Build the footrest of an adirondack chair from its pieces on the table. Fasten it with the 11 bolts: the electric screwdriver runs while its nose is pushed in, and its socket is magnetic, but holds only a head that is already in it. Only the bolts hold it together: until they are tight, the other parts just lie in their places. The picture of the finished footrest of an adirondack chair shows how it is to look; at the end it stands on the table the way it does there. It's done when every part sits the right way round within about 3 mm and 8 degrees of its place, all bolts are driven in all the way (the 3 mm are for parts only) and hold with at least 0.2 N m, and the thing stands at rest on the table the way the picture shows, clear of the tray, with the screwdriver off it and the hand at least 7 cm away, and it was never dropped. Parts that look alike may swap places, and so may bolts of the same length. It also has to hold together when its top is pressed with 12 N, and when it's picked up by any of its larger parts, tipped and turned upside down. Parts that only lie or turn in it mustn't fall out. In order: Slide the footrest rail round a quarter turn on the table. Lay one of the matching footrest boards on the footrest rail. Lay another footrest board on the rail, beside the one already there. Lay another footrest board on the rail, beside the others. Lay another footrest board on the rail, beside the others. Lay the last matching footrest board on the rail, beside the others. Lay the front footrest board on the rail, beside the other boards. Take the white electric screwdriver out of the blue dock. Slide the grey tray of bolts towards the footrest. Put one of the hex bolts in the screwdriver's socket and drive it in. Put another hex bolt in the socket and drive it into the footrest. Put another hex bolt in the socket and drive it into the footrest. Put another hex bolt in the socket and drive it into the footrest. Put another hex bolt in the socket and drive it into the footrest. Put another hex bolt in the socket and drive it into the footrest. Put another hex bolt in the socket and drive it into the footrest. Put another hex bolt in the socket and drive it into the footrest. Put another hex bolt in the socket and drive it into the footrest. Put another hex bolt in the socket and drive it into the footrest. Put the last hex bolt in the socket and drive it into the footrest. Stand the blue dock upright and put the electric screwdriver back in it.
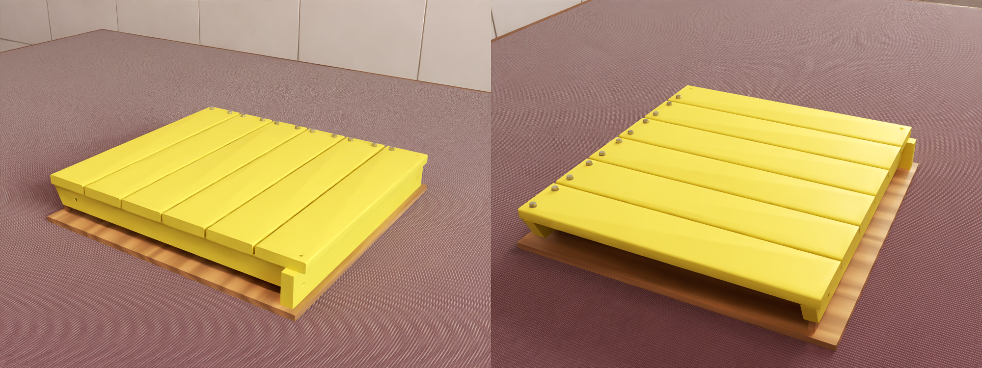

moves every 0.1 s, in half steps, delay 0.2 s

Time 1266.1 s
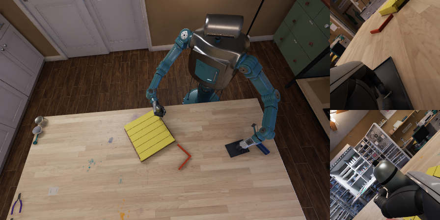C563 R489740363589502454454503411000t535564603i520538568m506537567e481746474 L621791317495600497589505545002t518466606i518440608m506457575e672741392

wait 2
Rm500509490
hold
Lt500498501i500503500
Ri500508490 Lt500499499i500502499m500500499
L498506500t500497498i500504498m500500498
Lt501496498i501504498m500500497
L500500498m500500497
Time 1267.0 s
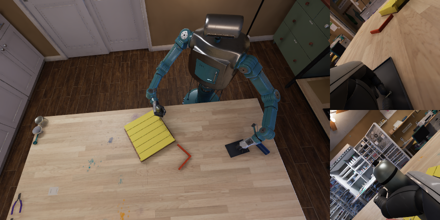C563 R489740363589502454454503411000t535564602i520538568m506537567e481746474 L621791317495600497589505545000t518465606i518442608m506457574e672741392

L500502498m500500497
L500504498t500498500i500502500m500500497
L498512500m500500497
Rm499509490 L498508500t500498500i500502500m500500497
